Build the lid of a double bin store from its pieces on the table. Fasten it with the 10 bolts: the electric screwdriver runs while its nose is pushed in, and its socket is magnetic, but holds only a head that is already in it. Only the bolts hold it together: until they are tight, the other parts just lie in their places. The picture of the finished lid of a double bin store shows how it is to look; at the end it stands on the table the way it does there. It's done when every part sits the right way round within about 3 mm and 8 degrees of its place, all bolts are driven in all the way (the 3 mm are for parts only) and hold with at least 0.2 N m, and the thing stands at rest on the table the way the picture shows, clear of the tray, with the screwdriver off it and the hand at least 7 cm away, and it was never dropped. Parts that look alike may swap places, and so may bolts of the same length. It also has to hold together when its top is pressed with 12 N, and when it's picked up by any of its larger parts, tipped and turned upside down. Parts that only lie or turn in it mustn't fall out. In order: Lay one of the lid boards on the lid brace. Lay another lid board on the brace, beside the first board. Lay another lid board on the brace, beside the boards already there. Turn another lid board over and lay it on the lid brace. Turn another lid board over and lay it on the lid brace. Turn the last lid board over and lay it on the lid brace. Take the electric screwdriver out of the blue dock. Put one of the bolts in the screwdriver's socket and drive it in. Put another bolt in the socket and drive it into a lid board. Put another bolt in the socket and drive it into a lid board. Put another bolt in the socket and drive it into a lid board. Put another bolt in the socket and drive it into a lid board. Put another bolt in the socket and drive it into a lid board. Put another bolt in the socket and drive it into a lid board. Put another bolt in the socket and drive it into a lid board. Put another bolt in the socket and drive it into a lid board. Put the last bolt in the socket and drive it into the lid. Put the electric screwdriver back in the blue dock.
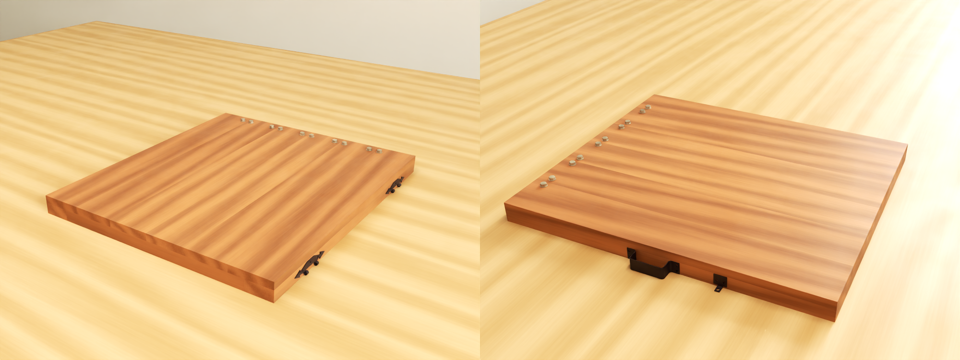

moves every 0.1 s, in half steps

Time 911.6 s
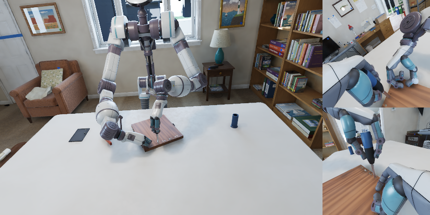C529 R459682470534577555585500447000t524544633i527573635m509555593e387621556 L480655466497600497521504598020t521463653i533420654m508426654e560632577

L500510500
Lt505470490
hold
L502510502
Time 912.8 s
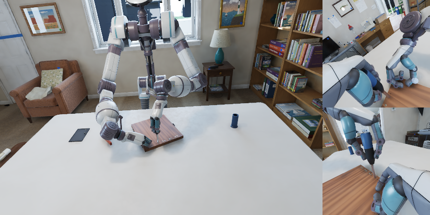C529 R459682470534577555585500447000t524544633i527573635m509555593e387621556 L480655466497600497521504598020t521463653i533420654m508426654e561632578

hold
hold
L500510500
hold
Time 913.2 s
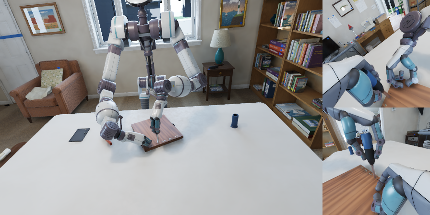C529 R459682470534577555585500447000t524544633i527573635m509555593e387621556 L480656466497600497521504598020t521463653i533420654m508426654e560632578

hold
hold
hold
L502512500
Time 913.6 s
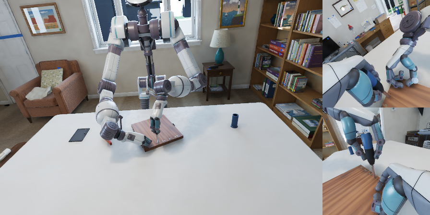C529 R459682470534577555585500447000t524544633i527573635m509555593e387621556 L480656466497600497521504598020t521463653i533420654m508426654e560632578

Lt506470490
hold
hold
hold
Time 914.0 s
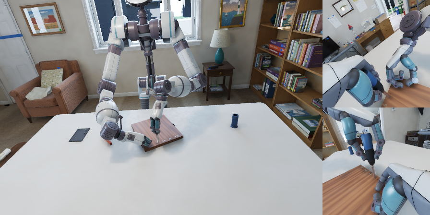C529 R459682470534577555585500447000t524544633i527573635m509555593e387621556 L480656466497600497521504598020t521463653i533420654m508426654e560632578

hold
hold
Lt497470489m501503498
Lt490471489m501499500
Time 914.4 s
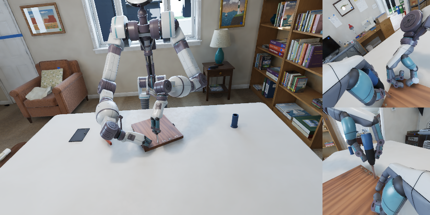C529 R460682470534577555585500447000t524544633i527573635m509555593e387621556 L480656466497600497520504598020t528463653i532418654m508428653e560632578

hold
Lm500505498
Lt504472490m500508497
L502502502i497523492
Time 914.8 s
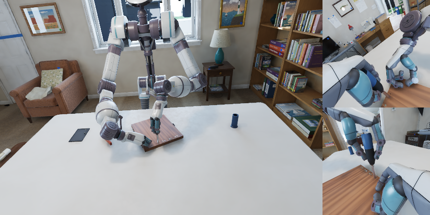C529 R459682470534577555585500447000t524544633i527573635m509555593e387621556 L480656466497600497521504598020t519463652i533420654m509424654e560632578

L500498502
Lt506471490
L500504500
hold
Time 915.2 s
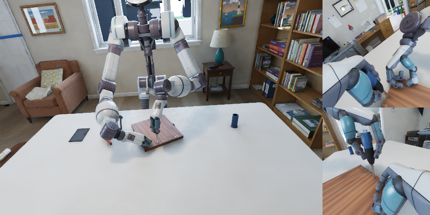C529 R459682470534577555585500447000t524544633i527573635m509555593e387621556 L480655466497600497521504598020t519463653i534420654m509424654e560632578

hold
Lt506471490
hold
hold
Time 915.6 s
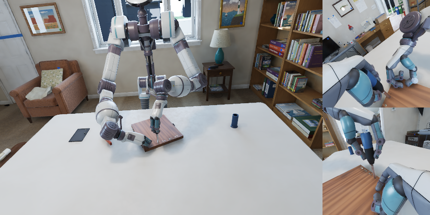C529 R459682470534577555585500447000t524544633i527573635m509555593e387621556 L480655466497600497521504598020t520463653i534420654m509425654e560632577

hold
hold
Lt506471490
hold
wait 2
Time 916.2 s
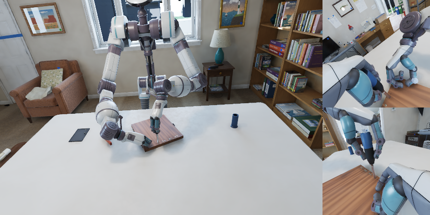C529 R459682470534577555585500447000t524544633i527573635m509555593e387621556 L480655466497600497521504598020t521463653i534420654m509425654e560632577

hold
hold
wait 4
Lt506471490
hold
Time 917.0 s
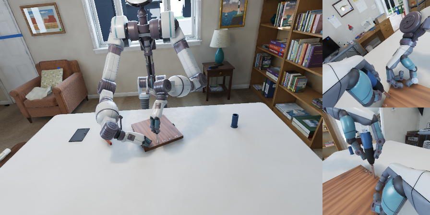C529 R459682470534577555585500447000t524544633i527573635m509555593e387621556 L480655466497600497521504598020t521463653i534420654m509425653e560632577

hold
Lm500507498
hold
hold
